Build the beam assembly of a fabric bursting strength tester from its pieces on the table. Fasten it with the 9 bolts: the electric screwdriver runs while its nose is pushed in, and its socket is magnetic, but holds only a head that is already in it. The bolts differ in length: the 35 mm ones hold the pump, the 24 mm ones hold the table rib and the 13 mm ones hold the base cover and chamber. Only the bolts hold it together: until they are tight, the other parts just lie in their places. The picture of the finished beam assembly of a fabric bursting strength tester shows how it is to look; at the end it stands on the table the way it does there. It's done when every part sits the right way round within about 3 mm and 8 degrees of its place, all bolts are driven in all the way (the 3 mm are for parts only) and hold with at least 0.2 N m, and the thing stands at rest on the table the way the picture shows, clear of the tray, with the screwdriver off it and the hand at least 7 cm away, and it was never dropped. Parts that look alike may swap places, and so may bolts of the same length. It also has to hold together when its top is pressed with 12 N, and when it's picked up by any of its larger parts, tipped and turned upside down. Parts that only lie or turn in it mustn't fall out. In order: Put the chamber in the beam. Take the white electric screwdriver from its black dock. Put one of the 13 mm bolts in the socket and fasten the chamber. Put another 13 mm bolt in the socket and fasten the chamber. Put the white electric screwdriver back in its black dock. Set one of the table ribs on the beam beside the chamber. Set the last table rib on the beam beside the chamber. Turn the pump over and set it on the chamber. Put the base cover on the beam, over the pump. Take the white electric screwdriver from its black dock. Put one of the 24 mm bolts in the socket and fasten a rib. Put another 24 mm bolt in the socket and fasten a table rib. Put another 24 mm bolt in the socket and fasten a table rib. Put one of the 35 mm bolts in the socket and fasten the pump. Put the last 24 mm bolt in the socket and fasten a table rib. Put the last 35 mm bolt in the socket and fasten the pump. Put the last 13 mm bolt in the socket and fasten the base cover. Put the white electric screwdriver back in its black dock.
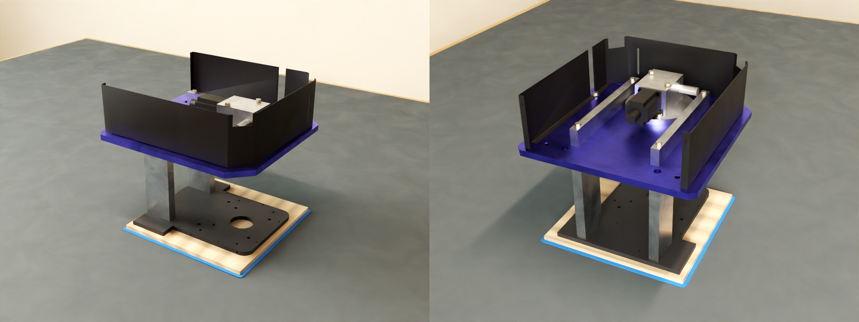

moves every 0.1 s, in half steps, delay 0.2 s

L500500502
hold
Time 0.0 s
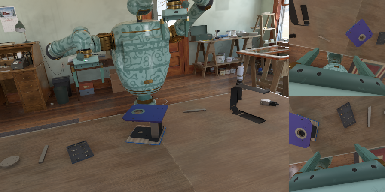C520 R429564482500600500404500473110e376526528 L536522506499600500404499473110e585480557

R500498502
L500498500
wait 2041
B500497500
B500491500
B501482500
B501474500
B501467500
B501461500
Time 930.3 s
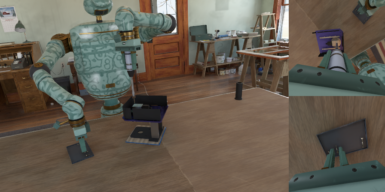C520 R419629444500600500458500591015e370545488 L479549475500600499417500556036e529504527

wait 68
L500500502
L498504502
L498508502
L498510500
L500510500
L500508502
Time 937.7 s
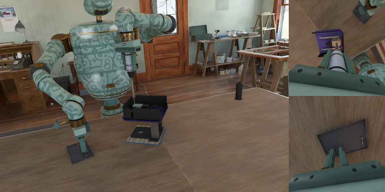C520 R419629444500600500458500591015e370545488 L479551475500600499417500556036e529506527

L500504502
L500504502
L500504502
L498502502
L498500502
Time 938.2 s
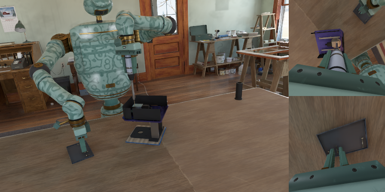C520 R419629444500600500458500591015e370545488 L479554475500600499417500556036e530507527

hold
hold
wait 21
L500500502
L500504502
L500510502
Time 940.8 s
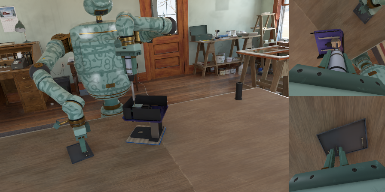C520 R419629444500600500458500591015e370545488 L479554475500600499417500556036e530508527

L500516502e504522500
L502518502
L502516502
L500510502
L498506502
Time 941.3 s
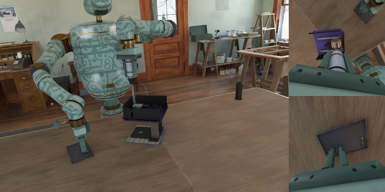C520 R419629444500600500458500591015e370545488 L479559475500600499417500556036e530512527

hold
hold
L500498502
hold
hold
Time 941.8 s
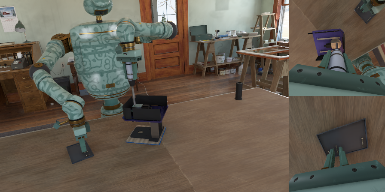C520 R419629444500600500458500591015e370545488 L479560475500600499417500556036e530513527

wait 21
L500500502
L500504500
L500508500
L500508500
L498508502
L498508502
L500508502
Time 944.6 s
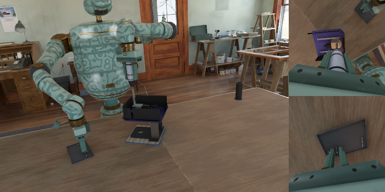C520 R419629444500600500458500591015e370545488 L479561475500600499417501556036e530513527

hold
hold
hold
hold
L500508500
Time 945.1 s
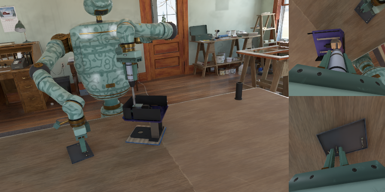C520 R419629444500600500458500591015e370545488 L479561475500600499417501556036e530514527

hold
hold
hold
hold
L500508500
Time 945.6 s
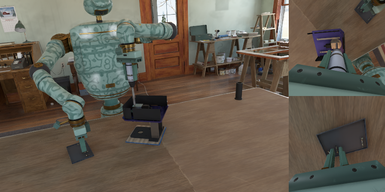C520 R419629444500600500458500591015e370545488 L479562475500600499417500556036e530514527

hold
hold
hold
hold
hold
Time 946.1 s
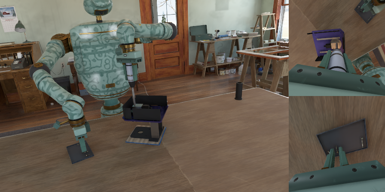C520 R419629444500600500459500591015e370545488 L479562475500600500417500556036e530514527

hold
hold
hold
L500508502
hold
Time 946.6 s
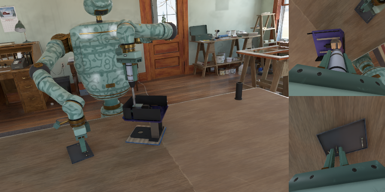C520 R419629444500600500459500591015e370545488 L479562475500600500417500556036e530514527

hold
hold
hold
L500508502
hold
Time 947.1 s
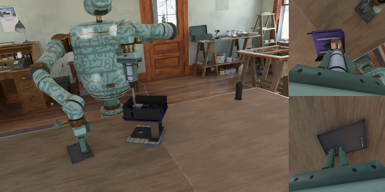C520 R419629444500600500459500591015e370545488 L479562475500600499417500556036e530514527

L500508500
hold
hold
hold
hold
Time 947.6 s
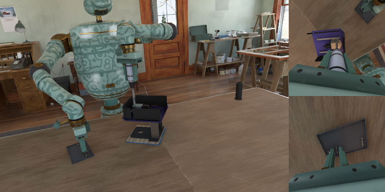C520 R419629444500600500458500591015e370545488 L479562475500600499417500556036e530514527

hold
hold
hold
L500508502
hold
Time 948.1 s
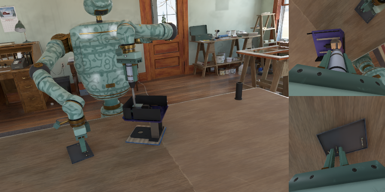C520 R419629444500600500458500591015e370545488 L479562475500600499417500556036e530514527

L500508500
hold
hold
hold
hold
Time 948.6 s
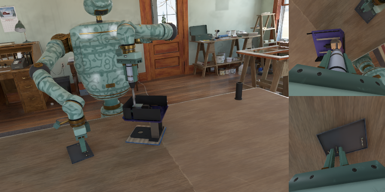C520 R419629444500600500458500591015e370545488 L479563475500600500417500556036e530515527

L500508502
hold
hold
L500508500
hold
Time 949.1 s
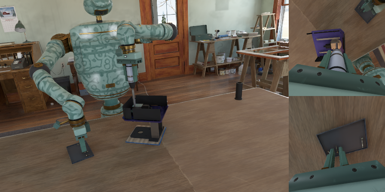C520 R419629444500600500458500591015e370545488 L479563475500600499417500555036e531515527

hold
hold
hold
hold
hold
